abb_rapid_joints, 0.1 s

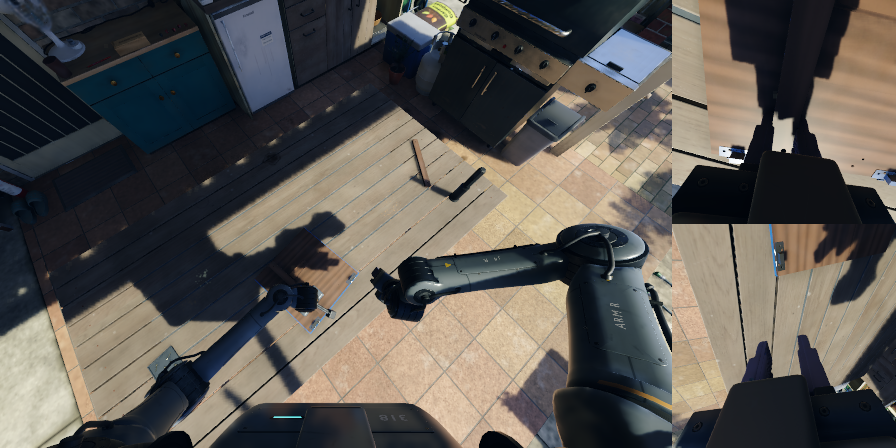R joints 70 39 -116 130 -59 -61 27, 321 -143 216, 43 6 -90, 53 79 31, 33. L joints -2 20 -44 93 -46 -72 141, 249 92 27, 0 1 -100, 76 -65 -1, 25. Torso joints 676. Base. Head 0 69. Camera 216 0 943, 36 0 -93, 0 -100 0
T_ROB_R: MoveAbsJ [70.0,38.8,-115.9,129.5,-59.0,-61.1,26.8], vmax, fine, tool0;
T_ROB_R: g_MoveTo 32.6;
T_ROB_L: MoveAbsJ [-2.2,20.5,-44.0,93.0,-46.2,-72.0,140.8], vmax, fine, tool0;
T_ROB_L: g_MoveTo 25.1;
Set_torso [675.6];
Set_base [0.0,0.0,0.0];
Set_head [0.1,68.8];

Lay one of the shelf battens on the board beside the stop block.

T_ROB_R: MoveAbsJ [70.0,38.8,-116.0,129.5,-58.8,-61.2,26.7], vmax, fine, tool0;
T_ROB_L: MoveAbsJ [-1.6,20.6,-45.0,92.1,-45.0,-71.3,140.5], vmax, fine, tool0;
T_ROB_L: g_MoveTo 0.0;
Set_base [0.0,-0.1,0.0];
